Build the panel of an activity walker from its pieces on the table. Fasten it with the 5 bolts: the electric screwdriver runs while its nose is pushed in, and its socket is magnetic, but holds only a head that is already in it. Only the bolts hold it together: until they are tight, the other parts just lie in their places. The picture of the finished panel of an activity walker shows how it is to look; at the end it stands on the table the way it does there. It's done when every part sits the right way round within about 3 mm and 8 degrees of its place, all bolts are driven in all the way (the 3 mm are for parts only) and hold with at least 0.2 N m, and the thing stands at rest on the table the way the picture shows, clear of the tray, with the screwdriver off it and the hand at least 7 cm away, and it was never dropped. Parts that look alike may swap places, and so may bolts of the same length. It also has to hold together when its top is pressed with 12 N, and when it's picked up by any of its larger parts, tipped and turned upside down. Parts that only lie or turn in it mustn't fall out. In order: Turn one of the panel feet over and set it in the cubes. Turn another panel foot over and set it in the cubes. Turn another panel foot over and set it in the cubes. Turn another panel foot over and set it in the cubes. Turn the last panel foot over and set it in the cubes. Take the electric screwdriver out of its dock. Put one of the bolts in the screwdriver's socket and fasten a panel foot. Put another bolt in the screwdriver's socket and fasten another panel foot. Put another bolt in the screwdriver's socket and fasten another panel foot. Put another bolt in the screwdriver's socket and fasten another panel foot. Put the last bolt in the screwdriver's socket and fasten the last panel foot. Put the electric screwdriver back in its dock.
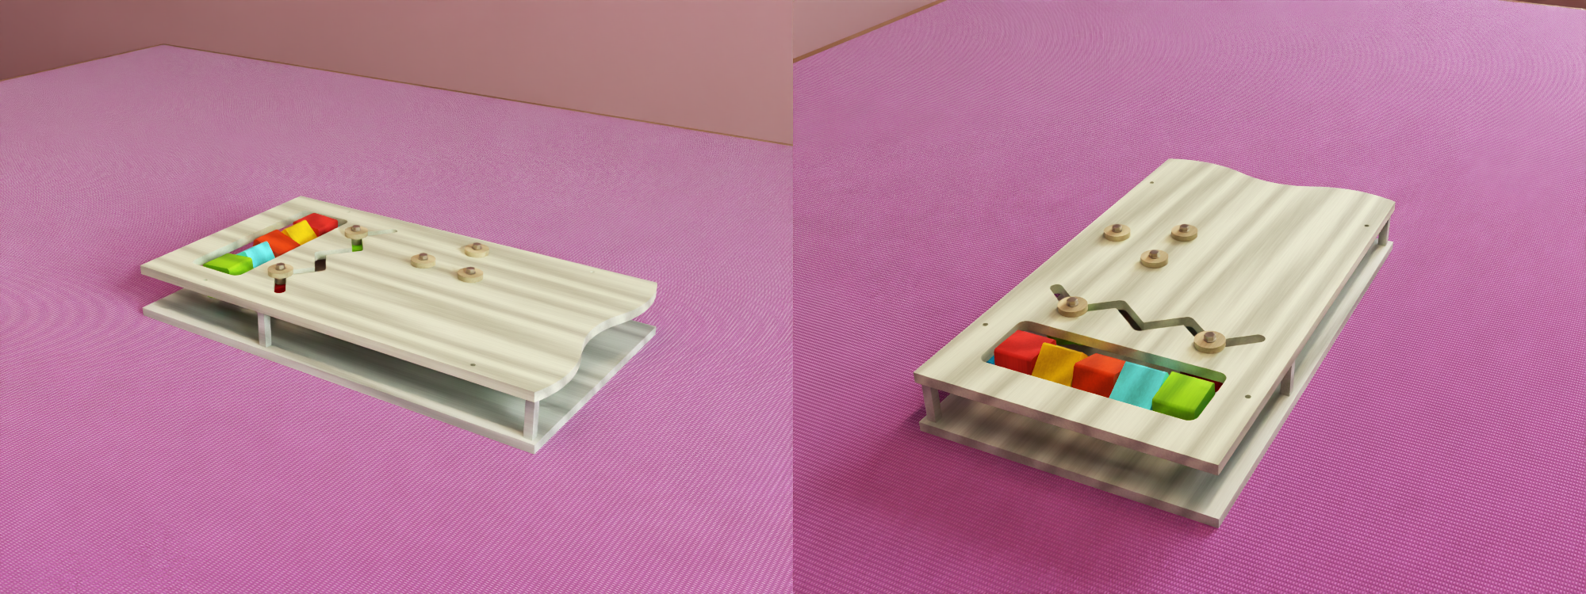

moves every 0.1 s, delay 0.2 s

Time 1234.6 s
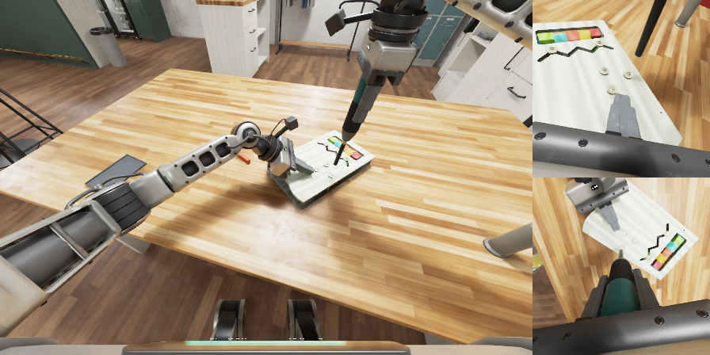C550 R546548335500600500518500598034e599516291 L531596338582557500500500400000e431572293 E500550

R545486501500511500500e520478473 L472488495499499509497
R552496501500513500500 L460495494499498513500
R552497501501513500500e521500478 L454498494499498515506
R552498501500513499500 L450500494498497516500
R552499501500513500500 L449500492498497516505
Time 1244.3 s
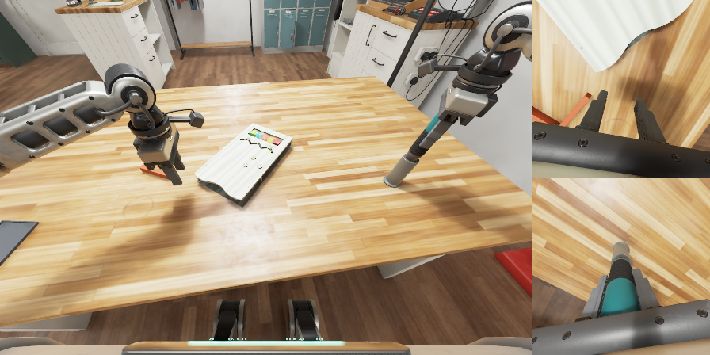C550 R596572338501600500557499582034e619521269 L443589326500600500517500401040e388544281 E500550

hold
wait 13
R499501500499500500524 L499499500500500500504
L497496499
R500499500 L493490498500500500503
R501494499 L488483496
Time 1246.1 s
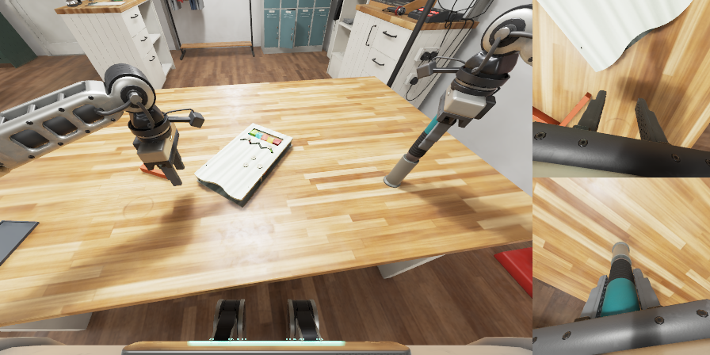C550 R595572338501600500557499582058e619521270 L442588326500600500517500401044e387544281 E500550

R501485499 L484477494500500500507
R500473500e499489500 L479471492
R499464501 L478468492500500500505
R499458501 L481471493
R500458501 L486477495499500500500
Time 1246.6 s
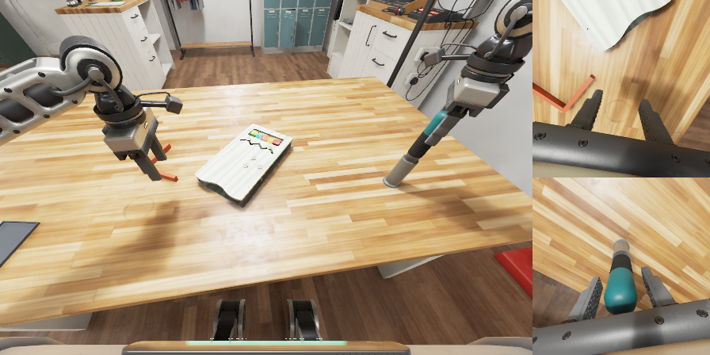C550 R596563338501600500557500582058e618519270 L433576322500600501517501401059e382539275 E500550

R500458500 L490485497
R500465499 L493492499
R500476500 L497497500
R500487500500500500500 L500499500500500500504
hold
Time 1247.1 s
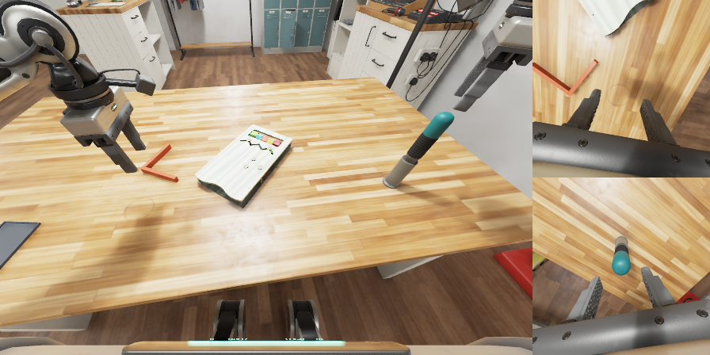C550 R596545338500600500557500582058e616513272 L428569321500600500517500401059e380536273 E500550

hold
R500500500 L500500500500500500497
hold
hold
hold
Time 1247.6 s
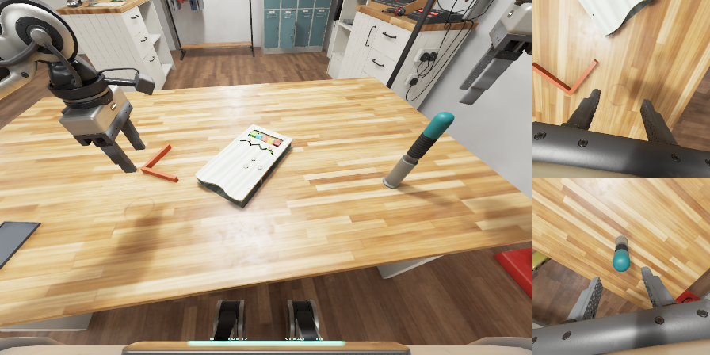C550 R596542338500600500557500582058e615512273 L428569321500600500517500401060e380536273 E500550

hold
hold
hold
hold
hold
